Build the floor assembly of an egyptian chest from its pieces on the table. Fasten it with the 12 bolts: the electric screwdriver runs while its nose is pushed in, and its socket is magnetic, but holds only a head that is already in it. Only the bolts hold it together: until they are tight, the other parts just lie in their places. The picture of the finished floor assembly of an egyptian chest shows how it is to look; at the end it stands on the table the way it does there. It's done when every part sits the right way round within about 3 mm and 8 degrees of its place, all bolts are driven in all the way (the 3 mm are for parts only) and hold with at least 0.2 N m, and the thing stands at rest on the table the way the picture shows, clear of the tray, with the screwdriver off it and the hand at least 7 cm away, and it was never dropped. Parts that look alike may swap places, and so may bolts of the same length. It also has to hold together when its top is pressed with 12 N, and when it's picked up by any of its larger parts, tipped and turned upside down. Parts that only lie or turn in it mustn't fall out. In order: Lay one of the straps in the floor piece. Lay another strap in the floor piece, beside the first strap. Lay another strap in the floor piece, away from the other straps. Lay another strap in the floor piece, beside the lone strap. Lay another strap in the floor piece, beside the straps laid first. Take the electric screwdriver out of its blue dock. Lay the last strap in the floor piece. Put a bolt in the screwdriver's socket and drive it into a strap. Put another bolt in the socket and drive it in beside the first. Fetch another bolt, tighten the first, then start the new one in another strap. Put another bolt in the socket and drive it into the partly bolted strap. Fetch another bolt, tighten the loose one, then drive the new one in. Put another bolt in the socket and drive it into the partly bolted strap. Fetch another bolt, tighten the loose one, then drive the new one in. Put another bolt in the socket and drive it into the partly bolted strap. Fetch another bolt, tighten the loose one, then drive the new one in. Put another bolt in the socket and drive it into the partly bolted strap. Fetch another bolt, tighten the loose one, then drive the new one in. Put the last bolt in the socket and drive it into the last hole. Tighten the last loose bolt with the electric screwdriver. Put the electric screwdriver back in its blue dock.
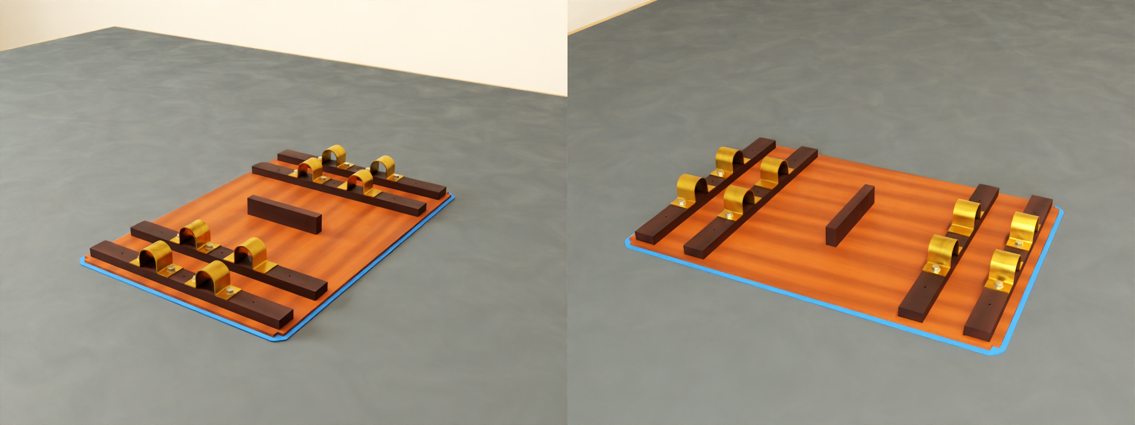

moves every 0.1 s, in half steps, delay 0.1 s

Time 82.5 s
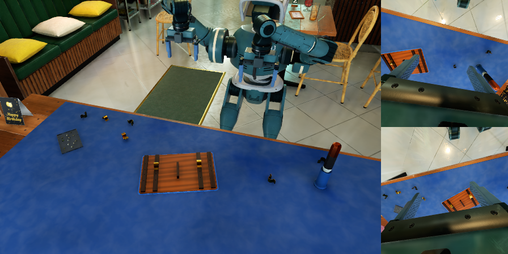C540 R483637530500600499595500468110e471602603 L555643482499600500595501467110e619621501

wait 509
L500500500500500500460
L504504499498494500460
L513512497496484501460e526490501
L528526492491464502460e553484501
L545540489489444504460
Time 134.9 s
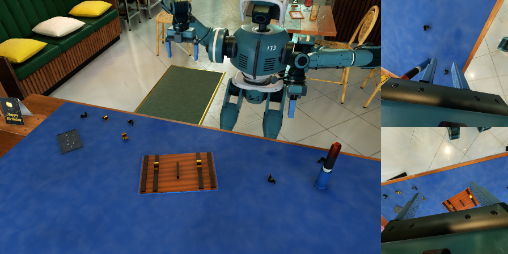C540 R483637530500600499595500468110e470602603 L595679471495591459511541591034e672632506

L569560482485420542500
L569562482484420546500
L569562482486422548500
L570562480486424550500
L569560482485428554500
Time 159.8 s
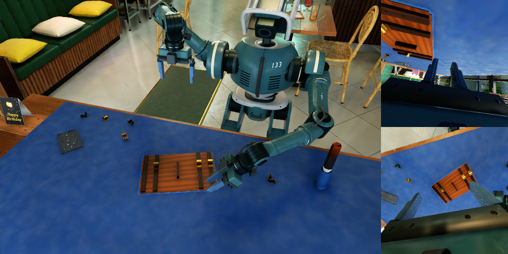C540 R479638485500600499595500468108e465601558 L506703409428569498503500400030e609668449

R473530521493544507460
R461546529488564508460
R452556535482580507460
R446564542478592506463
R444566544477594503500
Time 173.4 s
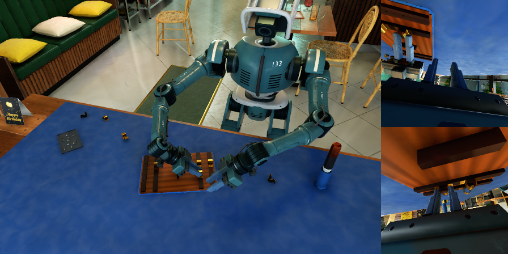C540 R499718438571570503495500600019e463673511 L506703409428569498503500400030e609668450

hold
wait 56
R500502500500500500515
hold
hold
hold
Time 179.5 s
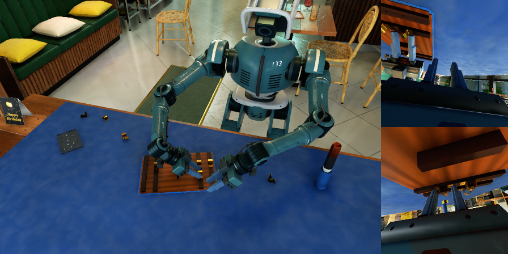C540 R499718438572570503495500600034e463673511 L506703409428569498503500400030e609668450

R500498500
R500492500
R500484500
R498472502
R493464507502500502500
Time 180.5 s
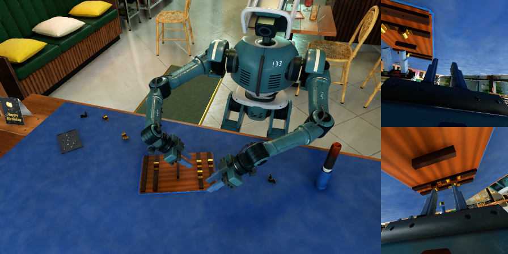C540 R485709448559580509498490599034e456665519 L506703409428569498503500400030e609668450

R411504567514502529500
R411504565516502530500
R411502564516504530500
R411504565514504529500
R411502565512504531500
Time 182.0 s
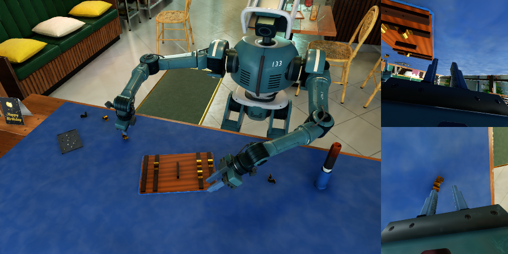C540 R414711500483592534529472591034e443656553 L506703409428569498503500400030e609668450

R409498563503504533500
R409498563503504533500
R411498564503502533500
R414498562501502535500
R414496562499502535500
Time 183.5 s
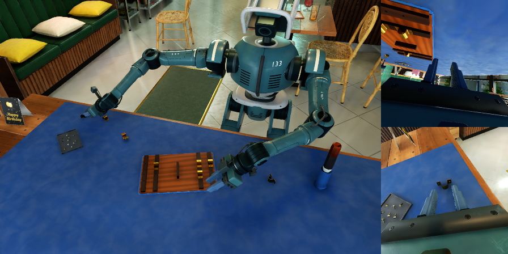C540 R358716540427558538546500589034e444659572 L506703409428569498503500400030e609668450

R500502500
hold
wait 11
R498502500
R495504503
R489510506
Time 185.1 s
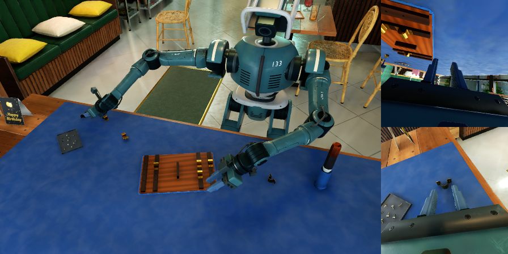C540 R357717540427558538546500589034e444659572 L506703409428569498503500400030e609668450

R480516508
R477518512
R477520512
R480518510
R487512505
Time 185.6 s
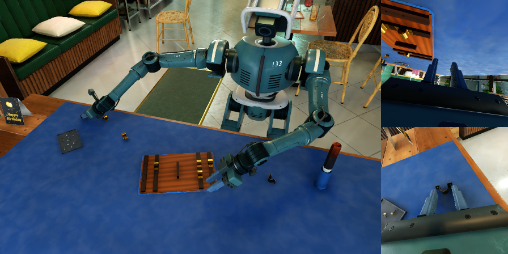C540 R352721543427558538546500589034e443661568 L506703409428569498503500400030e609668450

R493506505
hold
hold
R500500500500500500482
hold
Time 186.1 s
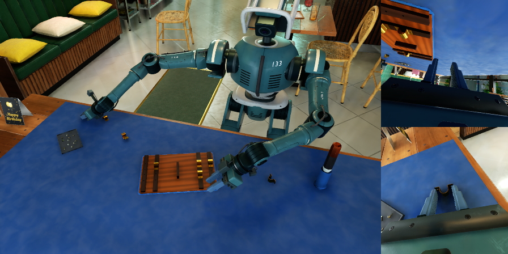C540 R351722543427558538546500589033e443662567 L506703409428569498503500400030e609668450

hold
hold
hold
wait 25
R500500500500500500517
hold
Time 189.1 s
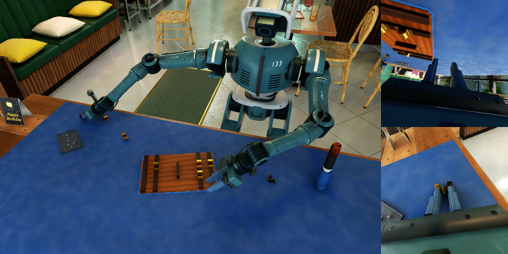C540 R351722543427558538546500589019e443662567 L506703409428569498503500400030e609668450

hold
hold
R500498500
R500494500
R500486500
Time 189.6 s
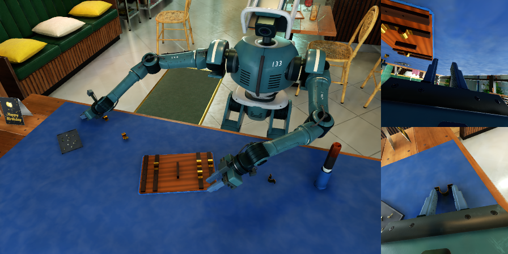C540 R351722543427558538546500589035e443661567 L506703409428569498503500400030e609668450

R500476500
R502468498498500498500
R511462494496498491500
R518464491493498486500
R522476490491500482500
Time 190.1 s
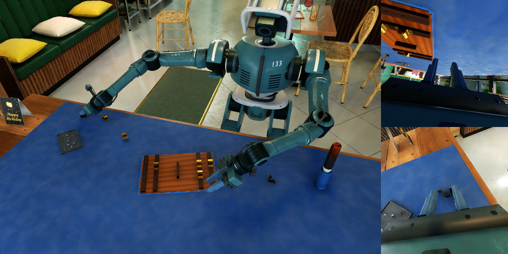C540 R352714542430562536545500589035e444659570 L506703409428569498503500400030e609668450

R523494488491500482500
R517510489494500489500
R509520496497500493500
R502520498
R500512500
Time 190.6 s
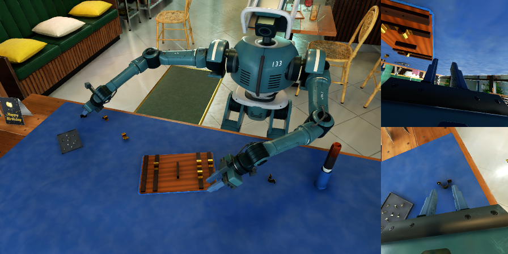C540 R357715540437571532545500589035e444658573 L506703409428569498503500400030e609668450

R500506498
hold
hold
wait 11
R498504502
R493508505
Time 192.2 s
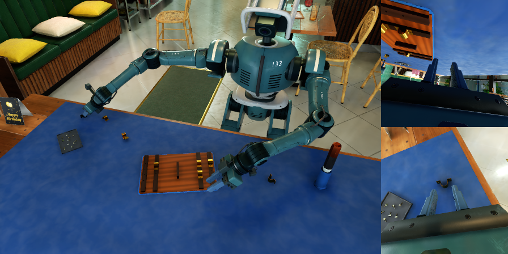C540 R356716540437571532545500589035e444658572 L506703409428569498503500400030e609668450

R486516507
R482520509
R480522508
R482520509
R488514508
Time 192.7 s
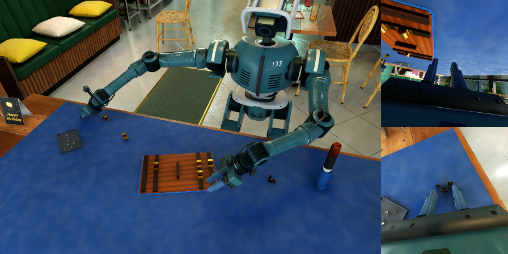C540 R352721542438571532545500589035e443660568 L506703409428569498503500400030e609668450

R493508505
hold
hold
R500500500500500500481
hold
hold
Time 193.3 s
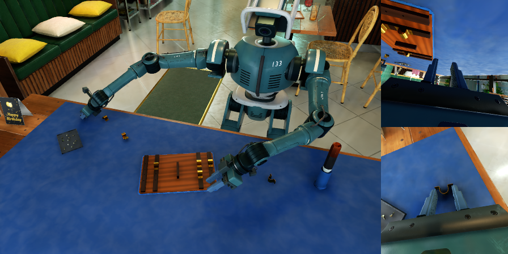C540 R351722543437571532545500589035e443661566 L506703409428569498503500400030e609668450

R500500500
hold
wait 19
R500498500
R500492500
R500482500
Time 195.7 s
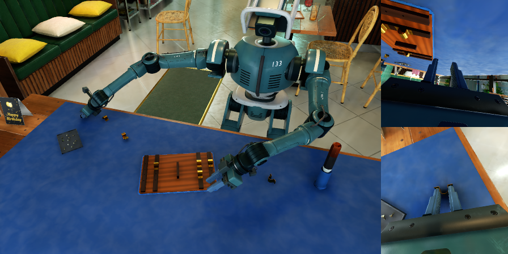C540 R351722543438571532545499589019e443661567 L506703409428569498503500400030e609668450

R500470498
R508464491505494497500
R519466477511484494500
R532472462520472490500
R548484446529460486500
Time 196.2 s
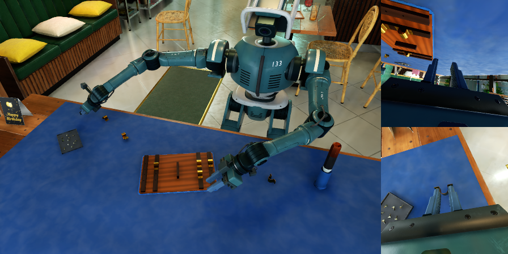C540 R355713538437571531534490594019e444658571 L506703409428569498503500400030e609668450

R559492432537450481500
R562496425540446482500
R565500421542444482500
R567502424542444482500
R567500422542442482500
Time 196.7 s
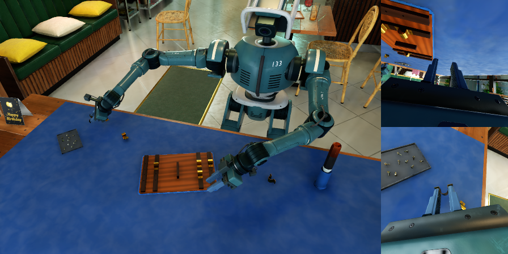C540 R373712519434571525481452586019e443658570 L506703409428569498503500400030e609668450

R565498421542442482500e496496469
R565498421544444485500
R567498420544444486500
R567500422544442486500
R565498421543442488500
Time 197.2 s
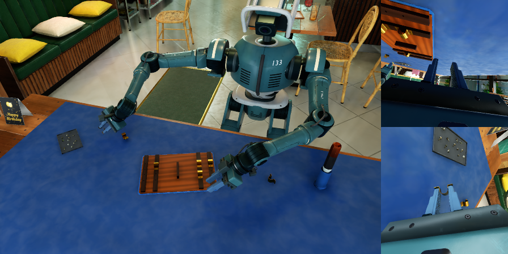C540 R391711497433572518437432536019e443658560 L506704409428569498503500400030e609667450

R565500421543444488500e501494445
R567500420545442489500
R565496421545442491500
R565496421544442493500
R567498422544444495500
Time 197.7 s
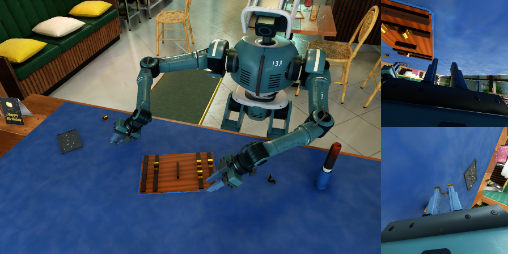C540 R407710478431572511428435475019e444657547 L506703409428569498503500400030e609667450

R567498422546444495500
R567496424546442495500
R565496421544442495500
R565498421546442497500
R565500423545444499500
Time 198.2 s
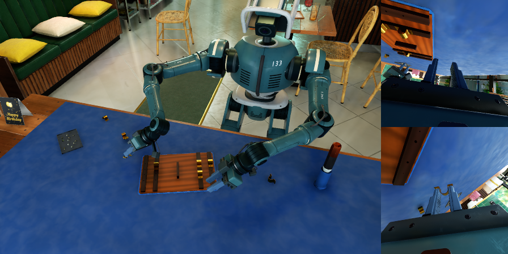C540 R426709456430571504457462418019e450656528 L506703409428569498503500400030e609667450

R564500425543446501500
R559502430541448500500
R549508441535456501500
R533518458522470500500
R519526477514482501500
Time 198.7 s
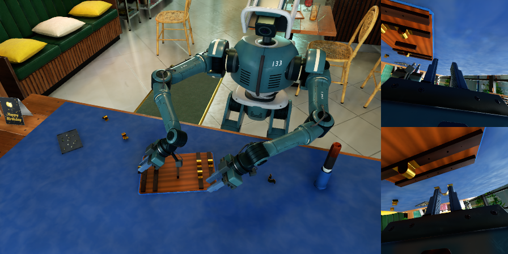C540 R441710438429570497501497400019e460655511 L506703409428569498503500400030e609667450

R508528491
R503524496
R500518500
R500510500
R500504500
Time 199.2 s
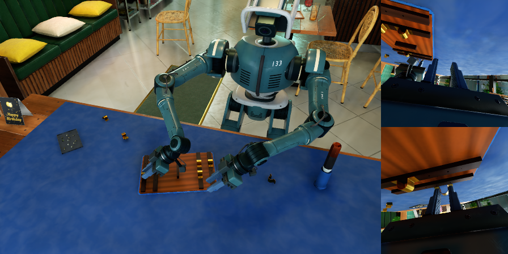C540 R443716436429570497506501400019e463658507 L506703409428569498503500400030e609667450

hold
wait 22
R498504500
R498508500
R500508500
R500506500
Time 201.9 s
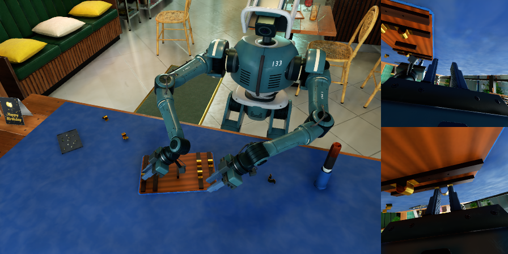C540 R442718436429570497506501400019e464658507 L506703409428569498503500400030e609667450

hold
hold
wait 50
R500502500500500500515
hold
hold
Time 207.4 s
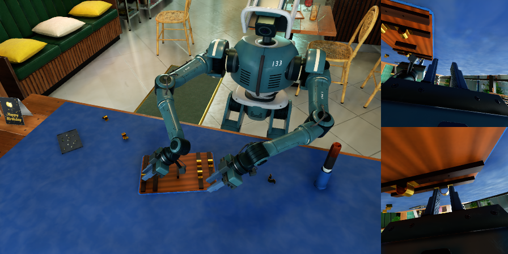C540 R443718436429570497506501400027e464659507 L506703409428569498503500400030e609667450

hold
R500496500
R500492500
R500484502
R497472504
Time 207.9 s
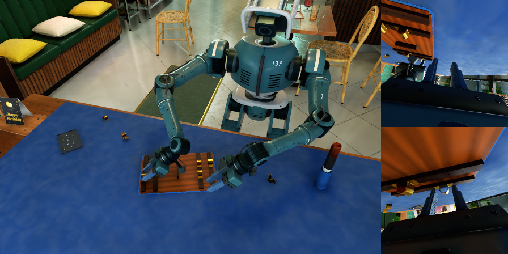C540 R443717436429570497506501400034e464658507 L506703409428569498503500400030e609667450

R494466509496504497500
R485468522489512494500
R474474539484520491500
R464486558476528487500e457486563
R455496570469536483500 Le500502500
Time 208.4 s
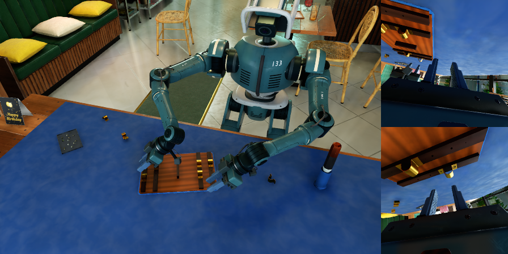C540 R438709442432574497494491401034e458654513 L506703409428569498503500400030e609667450

R449502579467542481500e453498588
R448506583470544479500 Le500506498
R448498583469544481500e467496591
R448502583471546482500 Le500506498
R449500581471548480500e480496586
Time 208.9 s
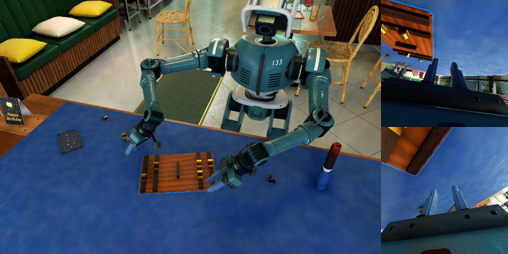C540 R424709465446584498453467418034e446654537 L506703409428569498503500400030e609667450

R448506583475546481500
R449498581477548481500
R450502584480550480500
R449502581479550481500
R448502583481550482500
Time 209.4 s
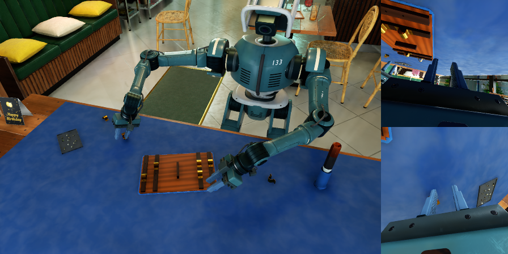C540 R410710488462592499416465458034e443654560 L506703409428569498503500400030e609667450

R450502584484552480500
R451500582486552481500
R451500582487552483500e506506540
R449500581489554483500
R449498581489554482500
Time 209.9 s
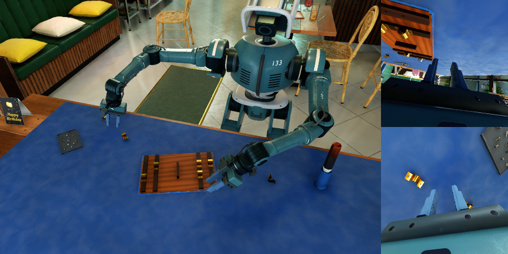C540 R396710511479598500403479509034e444654575 L506704409428569498503500400030e609667450

R451498582491554482500
R451500582495552483500
R452502576497550483500
R458510565499544485500
R469516551500534490500
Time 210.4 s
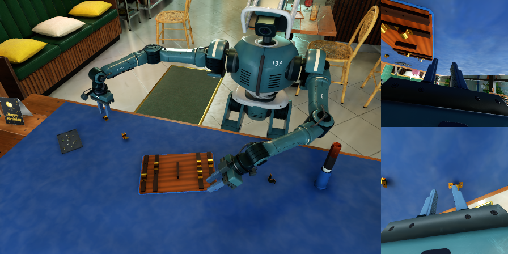C540 R382710532496600500417497556034e445654577 L506703409428569498503500400030e609668450

R481524533501520494500
R489526514500510498500
R495520505
R500512502
R500506500500500500500
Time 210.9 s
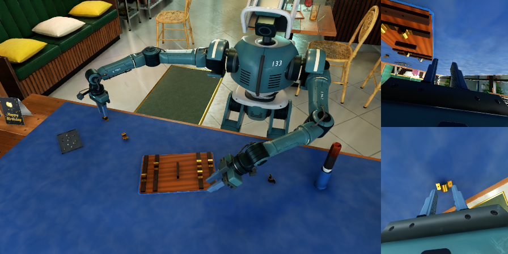C540 R378716538500600500426500567034e444655573 L506703409428569498503500400030e609668450

hold
hold
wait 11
R500506500
R500512500
R502522500
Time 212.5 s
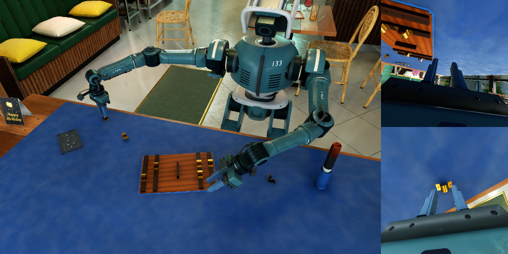C540 R378717538500600501426500567034e444656573 L506703409428569498503500400030e609668450

R502526498
R500522500
R498514500
R500508500
hold
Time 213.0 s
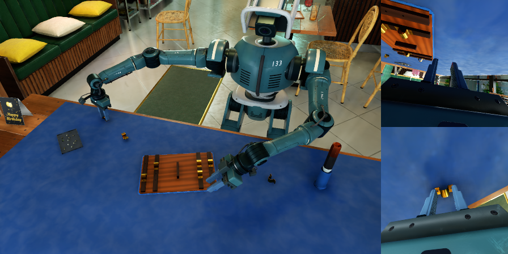C540 R378722538501600500426500567034e444657572 L506703409428569498503500400030e609668450

hold
R500500500500500500482
hold
hold
hold
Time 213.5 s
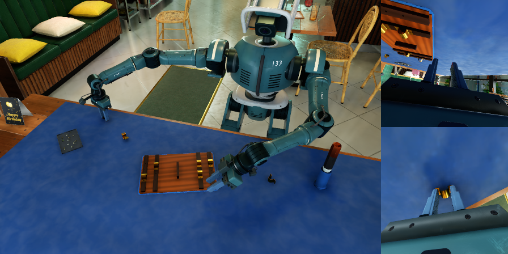C540 R379723538501600501426500567020e444657572 L506703409428569498503500400030e609668450

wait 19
R500498500
R500494500
R500486500
R500474498
R503466495500496500500
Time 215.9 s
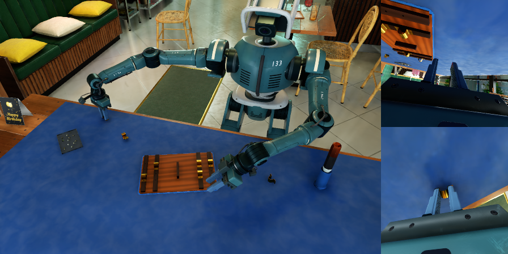C540 R379721538500600501426500567019e444657572 L506703409428569498503500400030e609668450

R514464482500488500500
R525468468500478500500
R539478449500466500500
R549488432500456500500
R554494423500450498500
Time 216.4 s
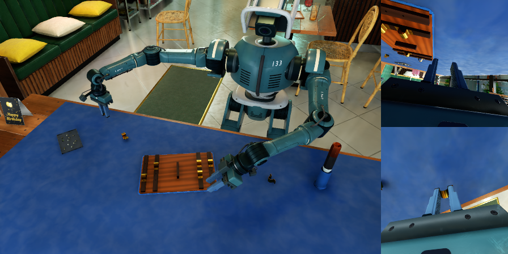C540 R384713531500600501416500554019e444655575 L506703409428569498503500400030e609668450

R559498420500448498500
R559498420500448500500
R559498422500446500500
R559500420500446500500
R560500418498448498500
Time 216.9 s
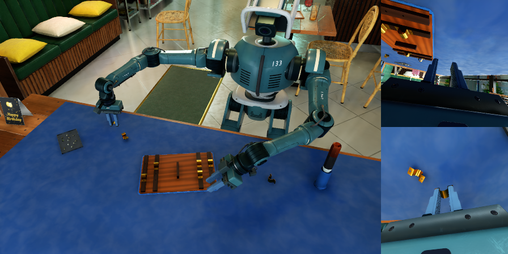C540 R400712510500600501400499507019e443655570 L506703409428569498503500400030e609668450

R560500418498448498500
R560500418500446500500e498498451
R559500420500446500500
R559498420500448500500
R559498420500448500500
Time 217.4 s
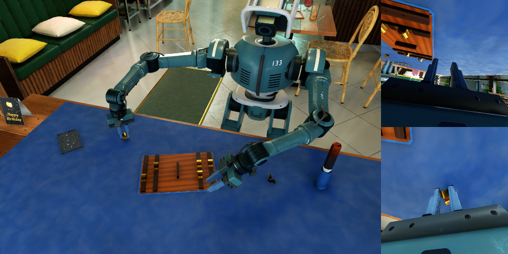C540 R416711487500600501410500456019e443656557 L506703409428569498503500400030e609667450

R560496418498446500500
R559496420498448500500
R557498420500448500500
R557498420500448500500
R559498420500446500500
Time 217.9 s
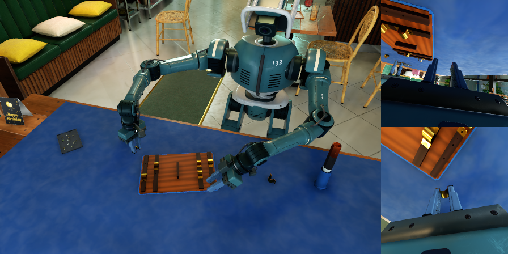C540 R434711463500600501447500415019e447657534 L506703409428569498503500400030e609667450

R559500420498446502500
R557502420498448502500
R554504427500452500500
R545506438500460500500
R532514455500470500500
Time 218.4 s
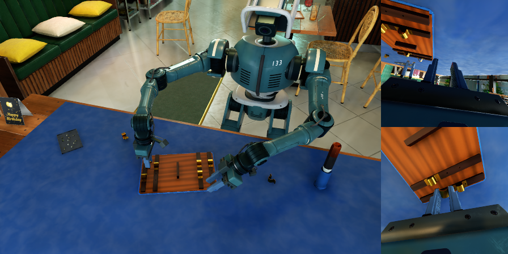C540 R448711443499600500489500401019e455658518 L506703409428569498503500400030e609667450

R520522471500482500500
R509528487500492500500
R502528498
R500520502
R500510500
